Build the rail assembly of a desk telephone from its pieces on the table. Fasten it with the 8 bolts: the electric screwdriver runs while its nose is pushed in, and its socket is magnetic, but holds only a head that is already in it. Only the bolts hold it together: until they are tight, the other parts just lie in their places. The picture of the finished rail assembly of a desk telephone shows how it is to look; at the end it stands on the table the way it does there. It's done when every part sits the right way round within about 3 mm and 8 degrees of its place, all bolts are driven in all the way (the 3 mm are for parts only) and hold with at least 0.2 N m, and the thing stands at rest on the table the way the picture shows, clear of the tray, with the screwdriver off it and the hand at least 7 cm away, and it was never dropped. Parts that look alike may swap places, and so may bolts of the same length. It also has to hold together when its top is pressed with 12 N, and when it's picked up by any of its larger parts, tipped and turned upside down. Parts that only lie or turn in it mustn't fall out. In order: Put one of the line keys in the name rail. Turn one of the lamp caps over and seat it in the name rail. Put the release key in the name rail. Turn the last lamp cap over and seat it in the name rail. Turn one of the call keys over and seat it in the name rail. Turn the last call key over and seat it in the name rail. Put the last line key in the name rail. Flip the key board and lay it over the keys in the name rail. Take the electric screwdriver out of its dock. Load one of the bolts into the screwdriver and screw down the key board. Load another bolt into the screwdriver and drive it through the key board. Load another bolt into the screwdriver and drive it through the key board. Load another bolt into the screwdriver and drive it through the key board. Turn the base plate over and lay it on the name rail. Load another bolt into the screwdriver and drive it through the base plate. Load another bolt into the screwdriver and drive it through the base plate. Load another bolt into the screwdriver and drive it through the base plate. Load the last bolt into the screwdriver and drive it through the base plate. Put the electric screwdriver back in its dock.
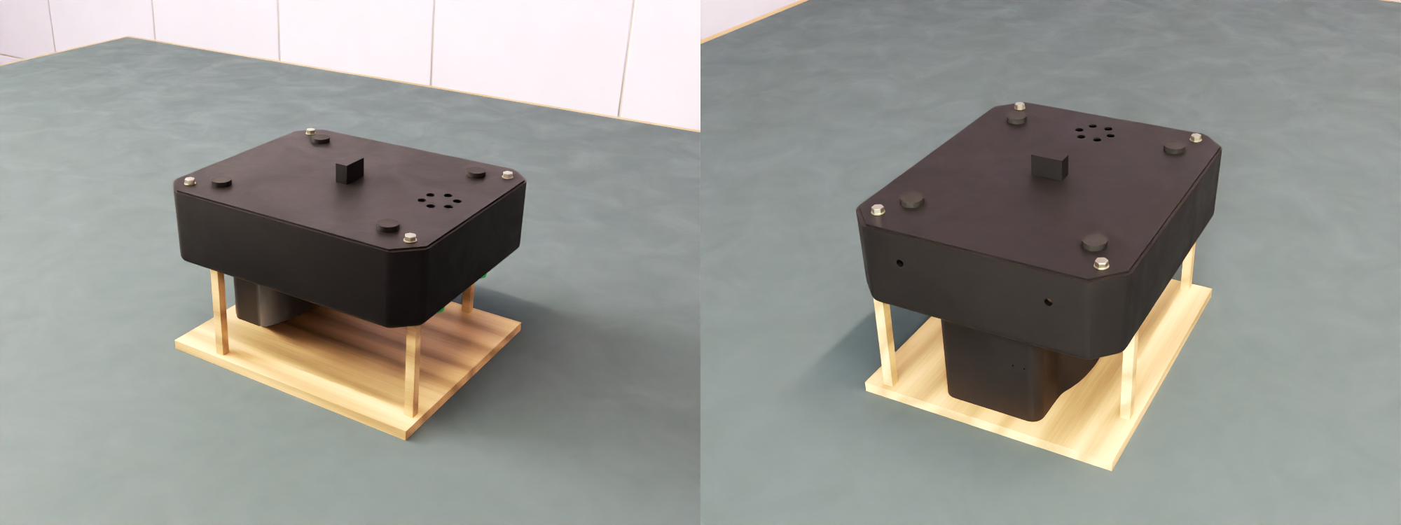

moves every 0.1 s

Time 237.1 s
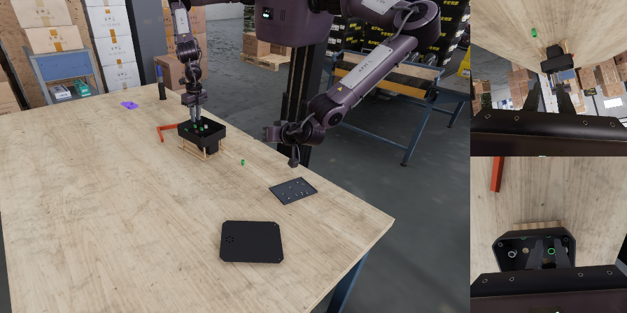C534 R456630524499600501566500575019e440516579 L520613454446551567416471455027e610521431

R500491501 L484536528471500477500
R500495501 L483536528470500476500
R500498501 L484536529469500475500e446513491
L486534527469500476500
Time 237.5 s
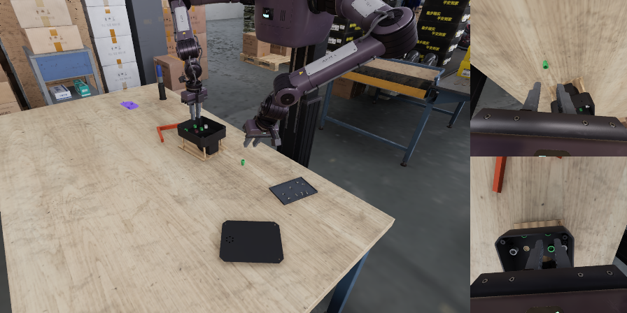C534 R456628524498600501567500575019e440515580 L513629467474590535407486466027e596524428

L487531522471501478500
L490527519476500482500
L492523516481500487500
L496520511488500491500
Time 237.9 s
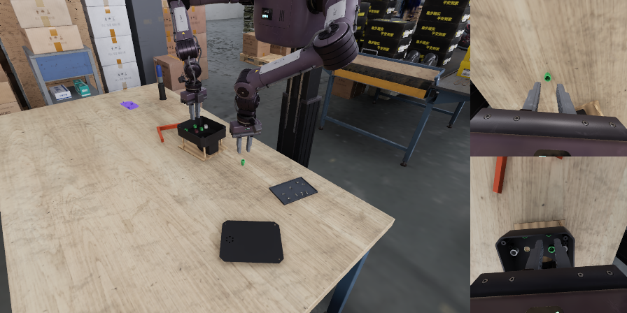C534 R456628524499600501567500575019e440515580 L508641474498600503405499470027e565533433

L499516506494500496500
L501510502
L502506500499500499500
L501503500
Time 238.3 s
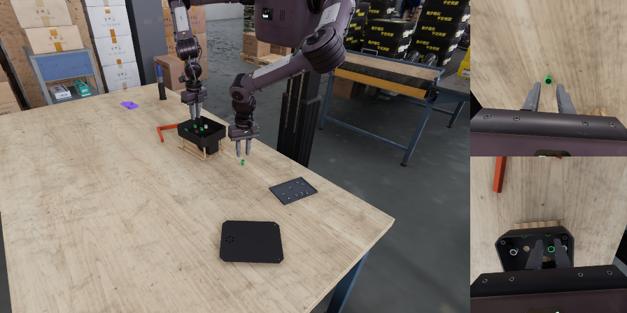C534 R456628524499600501567500575019e440515580 L508645475501600500405500469027e559536436

L500501501
hold
hold
hold
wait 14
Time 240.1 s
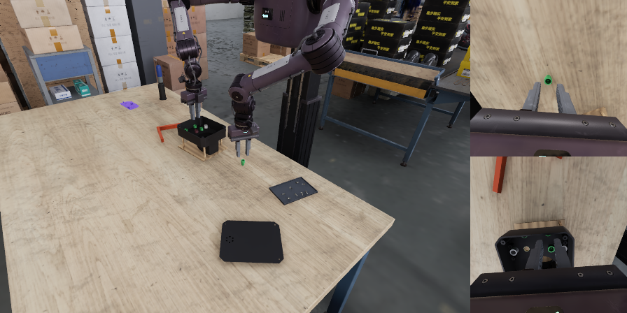C534 R456628524499600501567500575019e440515580 L508645475501600500405500469027e559537437

L501502500
L502504500
L502508500
L502511499
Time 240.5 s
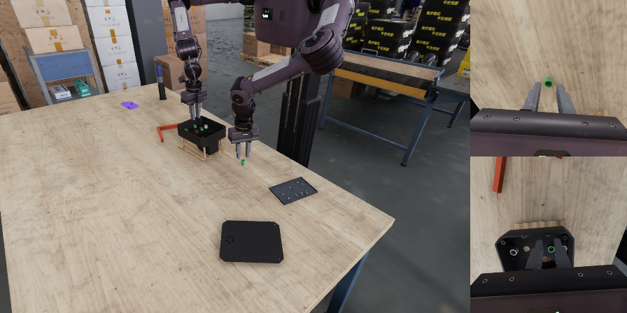C534 R456628524499600501567500575019e440515580 L508648475501600500405501469027e558538437

L502512500
L502510500
L501507501e497501502
L500505501
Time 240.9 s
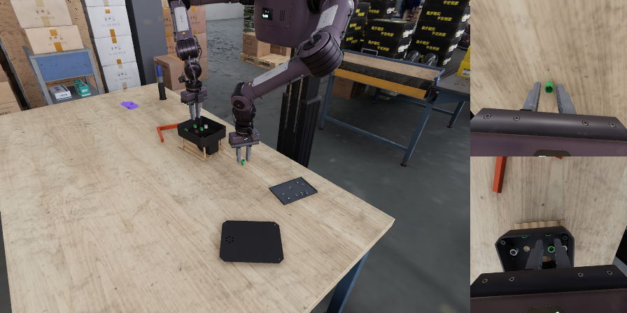C534 R456628524499600501567500575019e440515580 L509652475501600500405501469027e558539438

L500502501
hold
L501499500500500501473
hold
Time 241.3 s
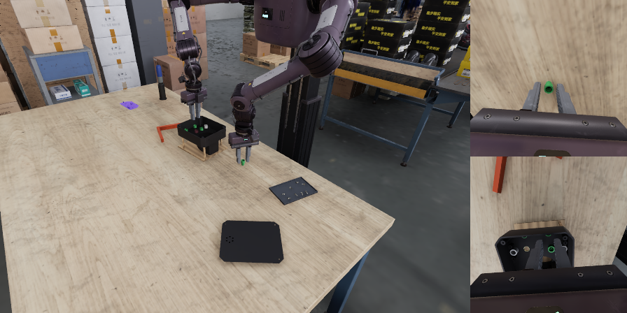C534 R456628524499600501567500575019e440515580 L509653475500600500405500469027e558540439

hold
hold
hold
hold
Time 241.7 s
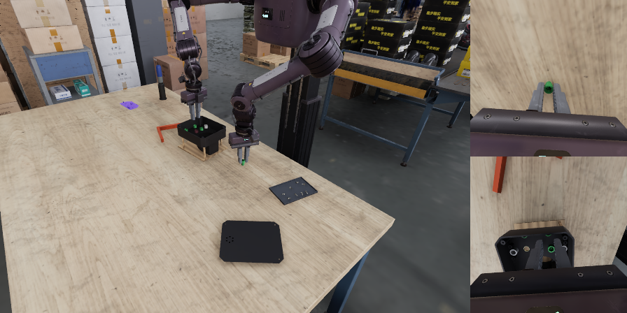C534 R456628524499600501567500575019e440515580 L509653475500600500405500469015e558540438

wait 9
R501497501 L501496501
R501494501 L501491500
R501491500 L500484500
R501490500 L500477500
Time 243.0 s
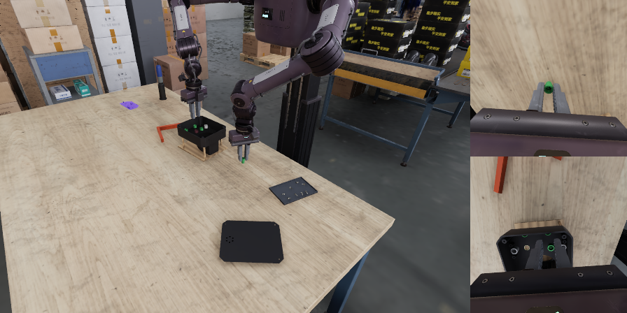C534 R456626524499600501566500575019e440513581 L509649475500600500405500470015e559538437

R500491500 L501471501
R501493501 L500466501
R501496501 L500461501e500481492
L501459501
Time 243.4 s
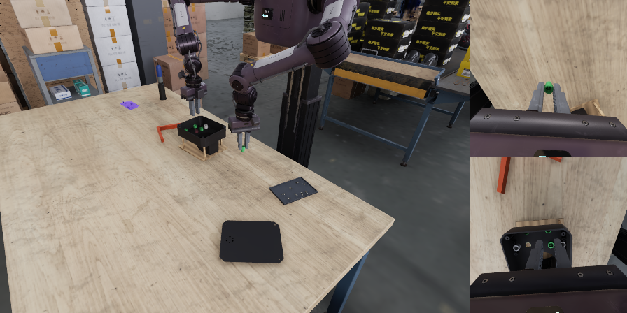C534 R456623524499600501567500575019e439512581 L508634475499600500405499469015e560531434

L502463501
L502470500
L501479500
L501487499
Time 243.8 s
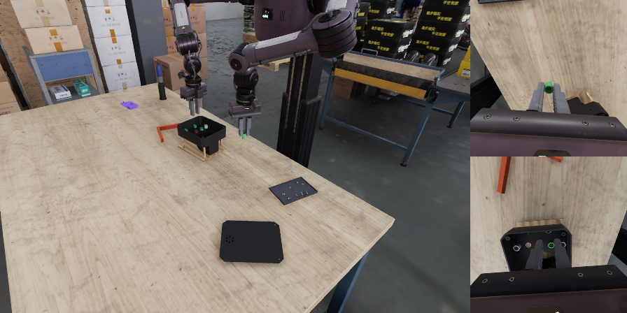C534 R456623524499600501567500575019e439512581 L509621475500600500405499469015e562525431

hold
L501498501
hold
hold
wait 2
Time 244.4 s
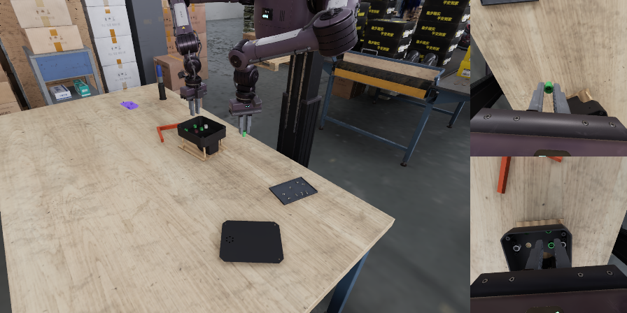C534 R456623524499600501567500575019e439512581 L509619475500600500405500469015e562524431

B500495500
B500487500
B500478500
B500469500
